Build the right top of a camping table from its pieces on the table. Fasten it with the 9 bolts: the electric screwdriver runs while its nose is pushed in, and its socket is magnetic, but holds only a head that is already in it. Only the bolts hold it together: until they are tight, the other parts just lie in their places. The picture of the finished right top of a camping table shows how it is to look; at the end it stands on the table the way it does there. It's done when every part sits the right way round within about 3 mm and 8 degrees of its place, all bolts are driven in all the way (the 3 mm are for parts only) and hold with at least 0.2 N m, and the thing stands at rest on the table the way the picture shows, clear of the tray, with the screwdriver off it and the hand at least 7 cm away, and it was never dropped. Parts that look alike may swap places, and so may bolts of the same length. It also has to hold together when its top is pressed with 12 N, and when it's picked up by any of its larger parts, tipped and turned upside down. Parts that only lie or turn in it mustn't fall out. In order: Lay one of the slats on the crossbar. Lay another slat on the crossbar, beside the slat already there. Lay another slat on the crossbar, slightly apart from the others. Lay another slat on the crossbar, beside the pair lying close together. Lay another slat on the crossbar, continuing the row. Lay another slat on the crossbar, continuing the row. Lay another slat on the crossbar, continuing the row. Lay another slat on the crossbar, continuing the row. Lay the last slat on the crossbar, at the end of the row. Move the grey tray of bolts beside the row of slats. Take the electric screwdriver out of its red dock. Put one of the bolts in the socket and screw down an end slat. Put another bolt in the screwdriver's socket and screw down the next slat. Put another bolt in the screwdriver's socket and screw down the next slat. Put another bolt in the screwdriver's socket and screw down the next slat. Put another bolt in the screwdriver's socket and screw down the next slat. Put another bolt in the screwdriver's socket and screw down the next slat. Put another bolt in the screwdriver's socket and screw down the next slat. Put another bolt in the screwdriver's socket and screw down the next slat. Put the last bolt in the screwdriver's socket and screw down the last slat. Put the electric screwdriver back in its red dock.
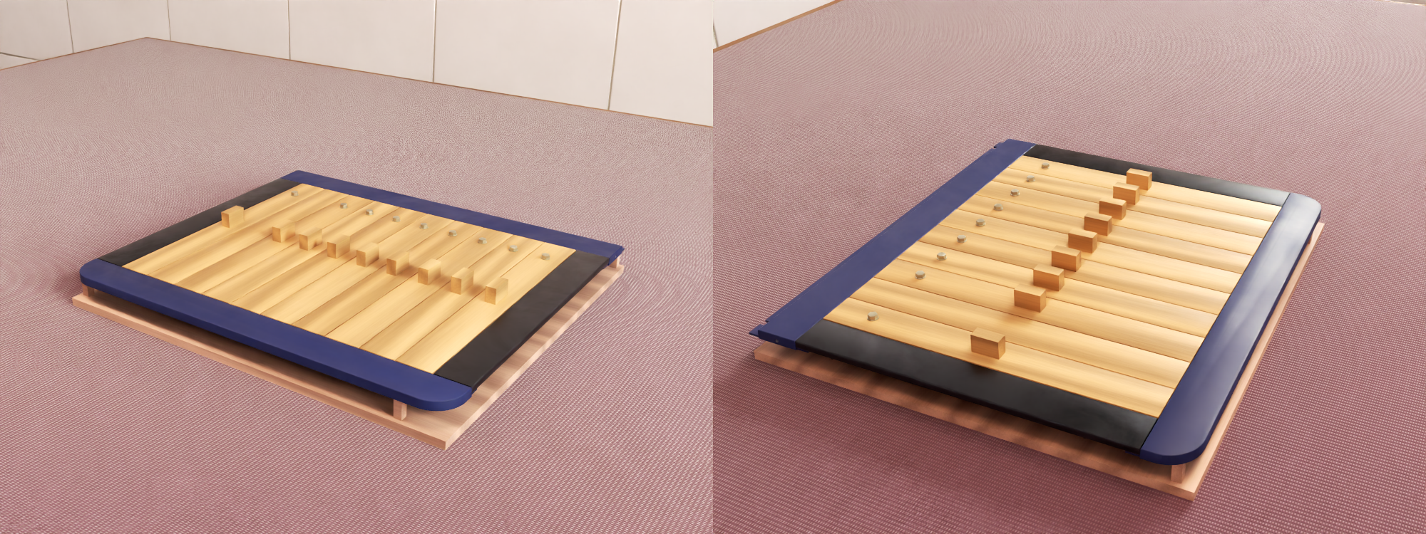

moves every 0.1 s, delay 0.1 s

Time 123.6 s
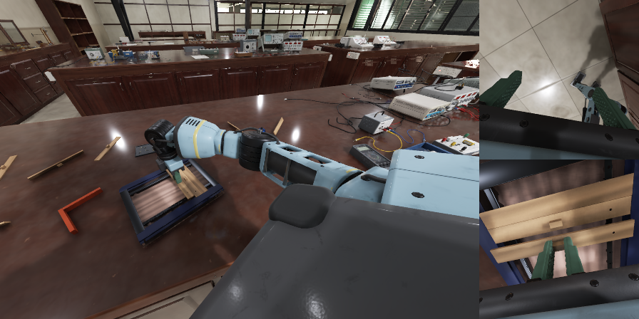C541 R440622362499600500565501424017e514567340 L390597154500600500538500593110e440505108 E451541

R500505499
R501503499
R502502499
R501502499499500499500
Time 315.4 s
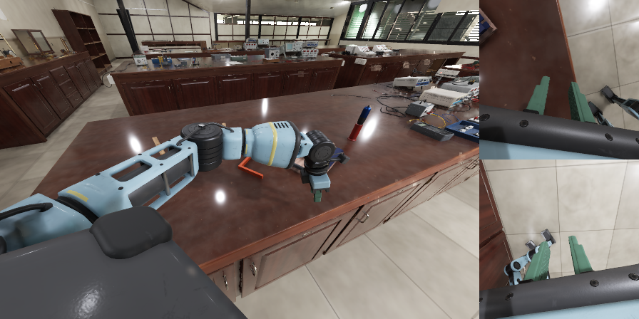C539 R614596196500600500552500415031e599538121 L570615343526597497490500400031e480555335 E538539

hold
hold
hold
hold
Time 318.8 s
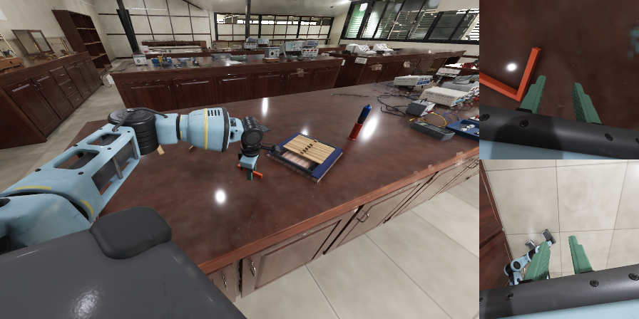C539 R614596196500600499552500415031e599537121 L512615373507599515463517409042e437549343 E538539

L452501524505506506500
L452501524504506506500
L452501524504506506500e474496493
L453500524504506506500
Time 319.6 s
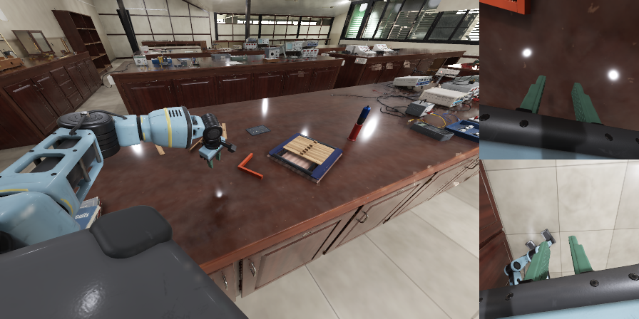C539 R614598197499600499552500415031e599538122 L471617395493596528443519420042e413549338 E538539

L452499525503506507500
L451499524504506506500
L451499524504505507500
L451500525503505507500e489498494
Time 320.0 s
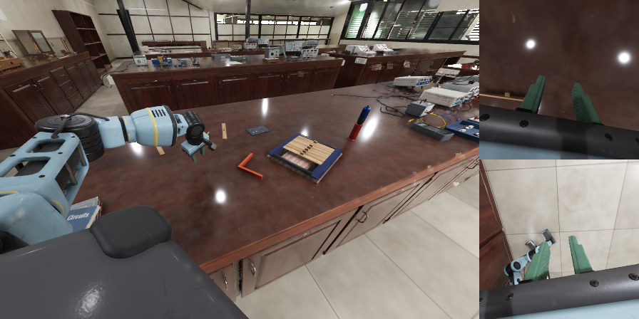C539 R614597197500600499552500415031e599538122 L450617406487593533434517427042e405549334 E538539

L453500525503506507500
L452500525503506508500
L452501524503506508500
L451501525503505507500
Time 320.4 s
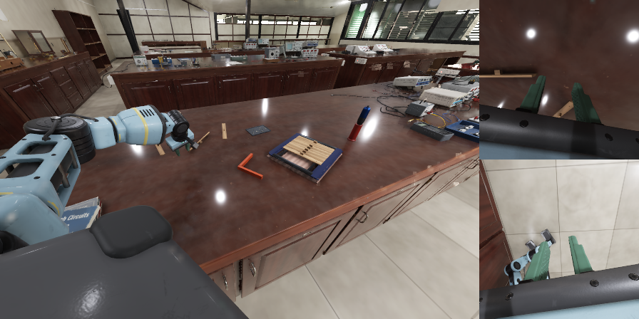C539 R614598197500600499552500415031e599538122 L429617417479590539426512433042e401549332 E538539

L452500525503505507500
L452499525503506508500
L453499524503506508500
L456501522503505508500e509502505
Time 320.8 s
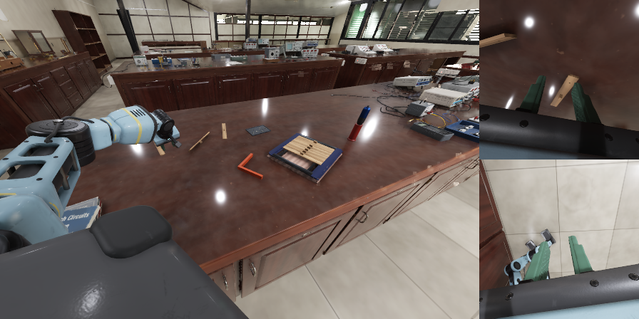C539 R614598197500600499552500415031e599538122 L408617428473586544420506440042e401551332 E538539

L464505518502504506500
L474507514502503504500
L487510507501501503500
L496509503
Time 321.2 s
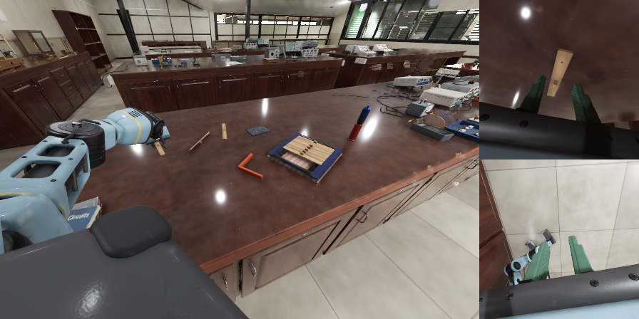C539 R614598197500600499552500415031e599538122 L394620435469582548417500445042e405553334 E538539

hold
hold
L501500500
hold
hold
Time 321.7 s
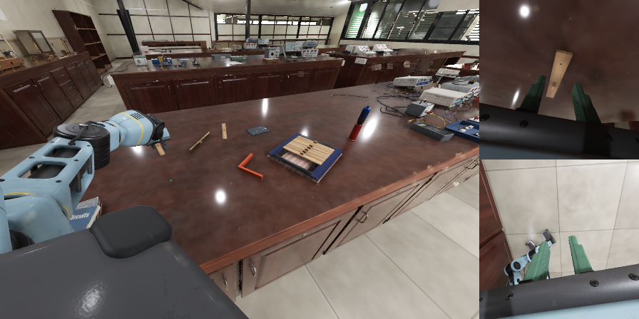C539 R614598197500600499552500415031e599538122 L393622435468582548417500445042e407555335 E538539

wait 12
L500502500
L501509500
L501516500
L501522499
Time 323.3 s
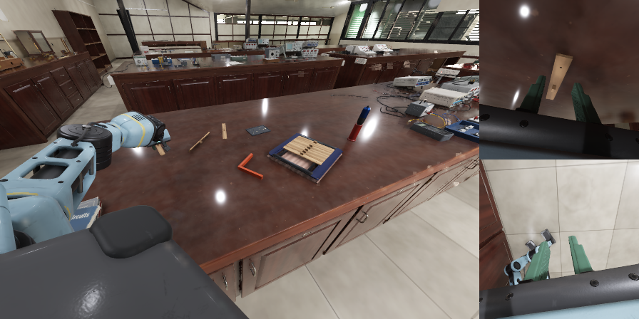C539 R614598197500600499552500415031e599538122 L394624435468582548417500445042e408556335 E538539

L501523499
L501516500
L500508500
hold
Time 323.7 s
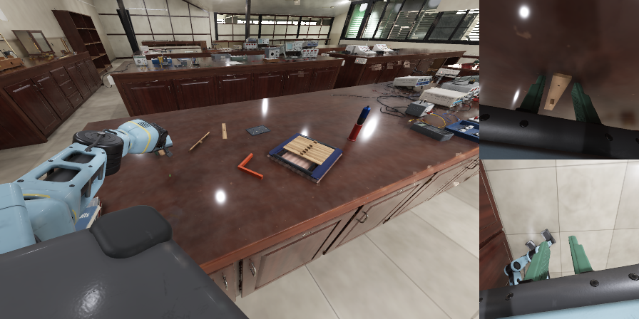C539 R614598197500600499552500415031e599538122 L394632435468582548417500445042e412561336 E538539

hold
hold
L499502500500500500460
hold
hold
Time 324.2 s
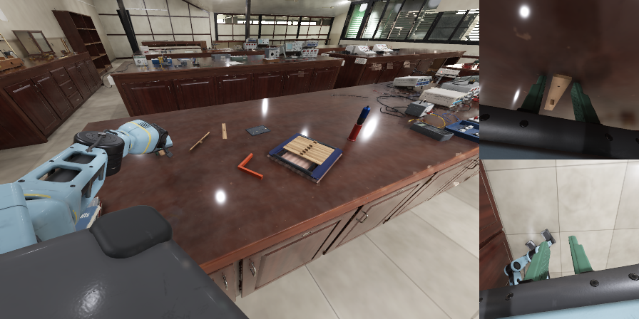C539 R614598197500600499552500415031e599538122 L394632435468582548417500445032e412561336 E538539

hold
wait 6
L500502500
L500501499
L502501497
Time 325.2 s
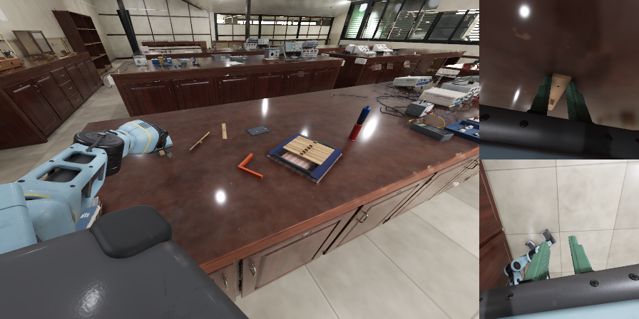C539 R614598197500600499552500415031e599538122 L394632435468582548417500445025e412561336 E538539

L506500493
L511500487
L516500481
L519500478
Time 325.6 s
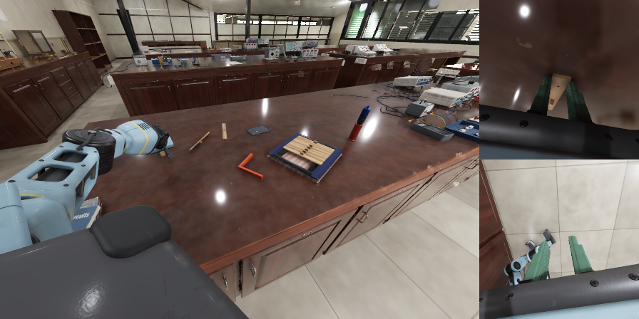C539 R614598197500600499552500415031e599538122 L396632432468582548417500445025e407558334 E538539

L520500476
L520500475
L521500474
L522500474
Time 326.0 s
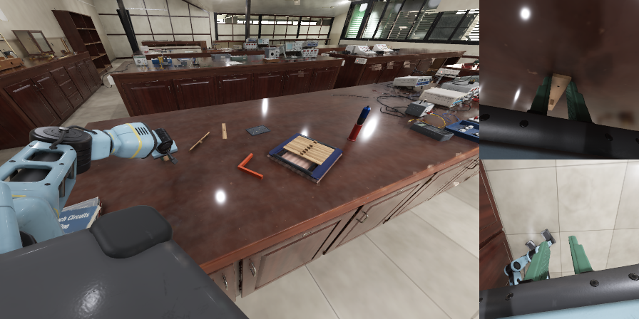C539 R614598197500600499552500415031e599538122 L405632422468581548417500445025e398554330 E538539

L522500474
L521500475
L520501475
L520501476
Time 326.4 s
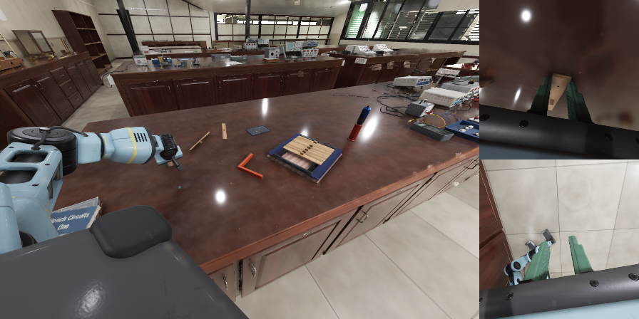C539 R614598197500600499552500415031e599538122 L414632410468582548417500445025e393553327 E538539

L520500475499500500500
L520500476e498496499
L518501479
L514501484
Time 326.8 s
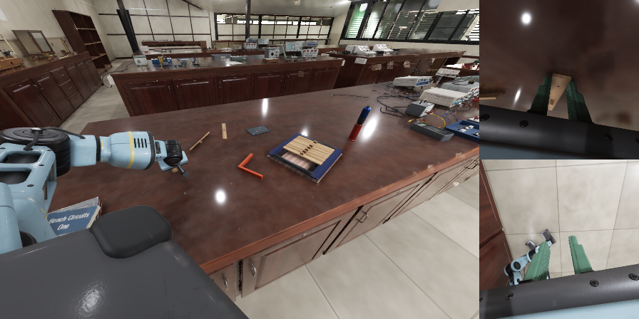C539 R614598197500600499552500415031e599538122 L423632399468582548417500445025e391552325 E538539

L508502490
L504501495
hold
hold
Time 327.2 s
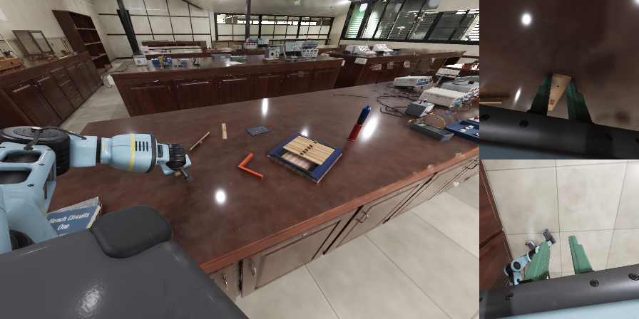C539 R614598197500600499552500415031e599538122 L427632395468582548417500445025e391552325 E538539

hold
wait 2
L500501500500500500518
hold
hold
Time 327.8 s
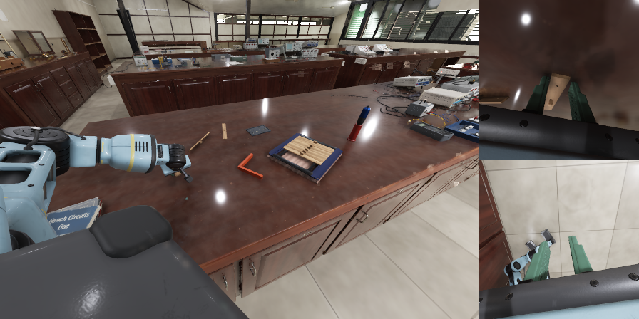C539 R614598197500600499552500415031e599538122 L427632394468582548417500445040e391552325 E538539

hold
hold
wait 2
L501499501
L501496502
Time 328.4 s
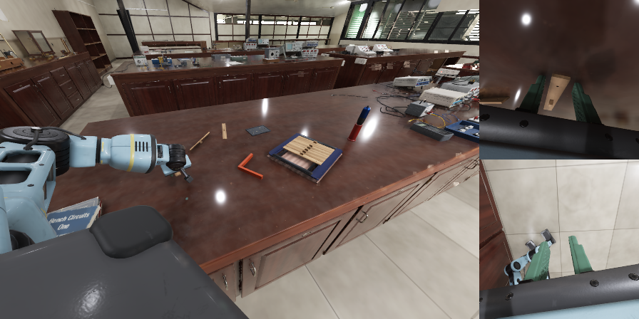C539 R614598197500600499552500415031e599538122 L427632394468582548417500445043e391552325 E538539

L500489502
L499481500
L499475501500499498500
L499471503501497496500
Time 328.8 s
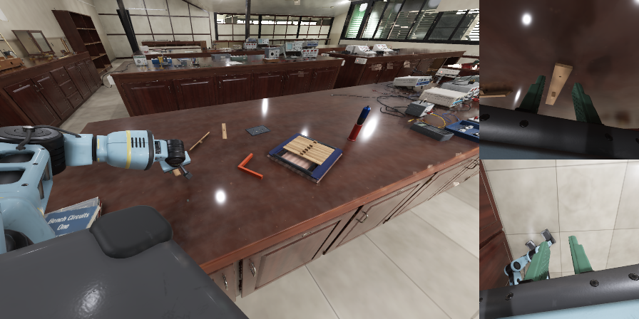C539 R614598197500600499552500415031e599538122 L427626394468582548417500445043e390551324 E538539

L497477505502492491500
L495486507502487484493
L493494511502481477500
L492499513502476472500
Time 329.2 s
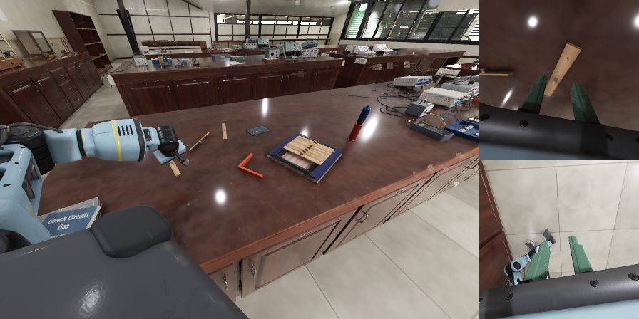C539 R614598197500600499552500415031e599538122 L426618397477586546427516433036e386549321 E538539

L492500513501475471500
L492500512499476473500
L492500513497474473500
L492500513495473472500
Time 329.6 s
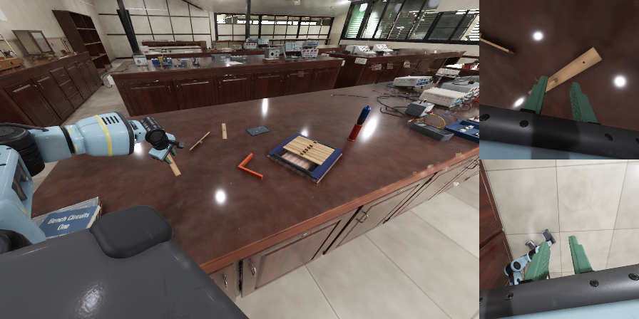C539 R614598197500600499552500415031e599538122 L422618403499591540470538413036e383548318 E538539

L492500513493474473500
L492500513492475475500
L493500513489475476500
L492500513487474476500
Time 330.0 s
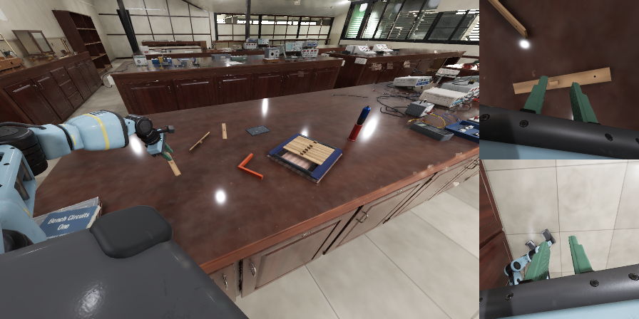C539 R614598197500600499552500415031e599538122 L419618409520592533521529407036e384548319 E538539

L494502511488478479500
L495505508490483484500
L497507505494489490500
L499508503497495495500
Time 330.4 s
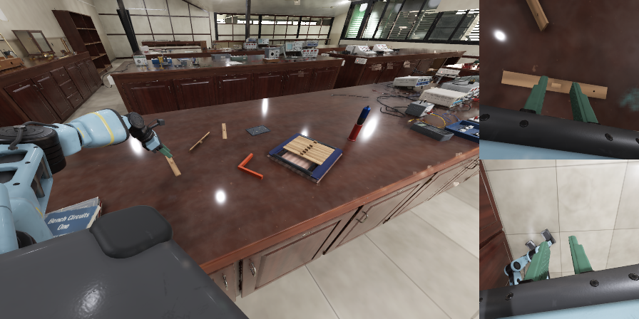C539 R614598197500600499552500415031e599538122 L416619413537589526553503415036e389550324 E538539

L500505501
L500502500
hold
hold
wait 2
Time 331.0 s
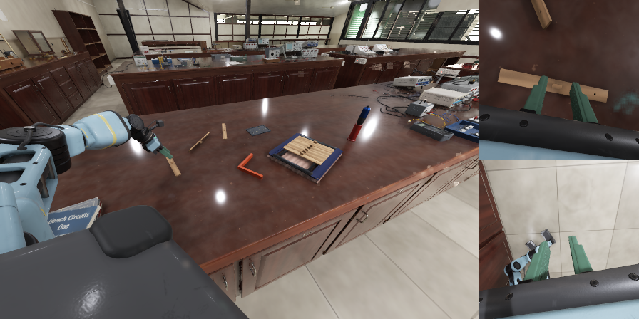C539 R614598197500600499552500415031e599538122 L416621413539588526555500417036e391551325 E538539

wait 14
L500503500
L500508500
L500515500500499500500
L501521499
L501520499
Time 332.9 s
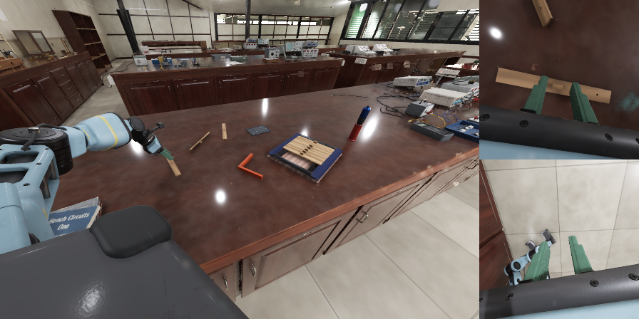C539 R614598197500600499552500415031e599538122 L416624413539588526556500417036e391553326 E538539

L500514500
L500507500
hold
hold
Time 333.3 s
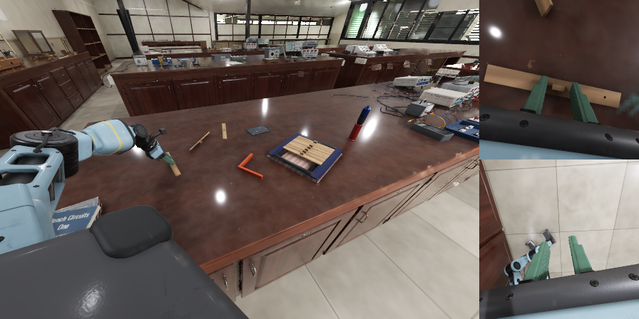C539 R614598197500600499552500415031e599538122 L416631413539588526556500417036e393555327 E538539

L500500500500500500465
hold
hold
hold
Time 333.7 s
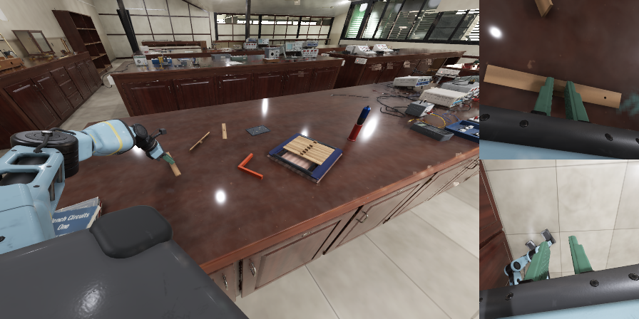C539 R614598197500600499552500415031e599538122 L416631413539588526556500417017e393555327 E538539

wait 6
L500499500
L500493499
L500484499
L500475500
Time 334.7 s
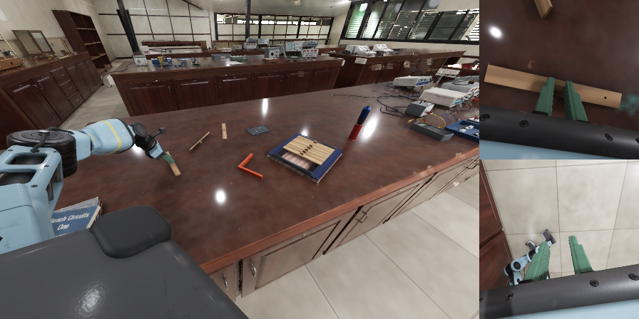C539 R614598197500600499552500415031e599538122 L416629413539588526556500417017e393554326 E538539

L499470500
L500474500
L500482500
L501492500
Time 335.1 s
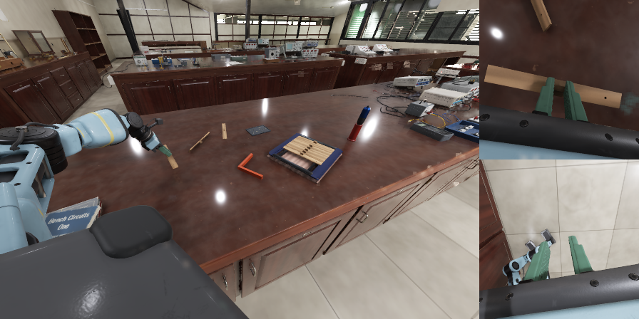C539 R614598197500600499552500415031e599538122 L416617413539588526556500417017e389551324 E538539

hold
hold
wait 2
B507497493
B520491478
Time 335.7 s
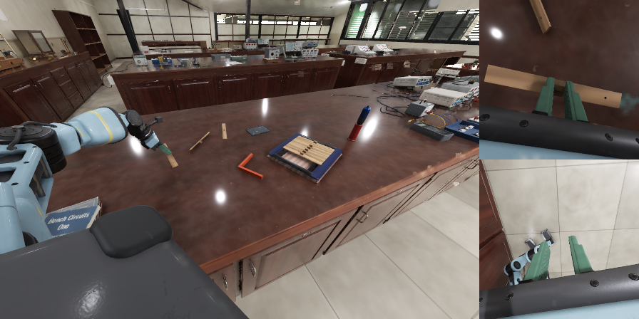C539 R614598197500600499552500415031e599538122 L416616413539588526556500417017e389550324 E538539

B533484462
B542479453
B543479453
B536483461
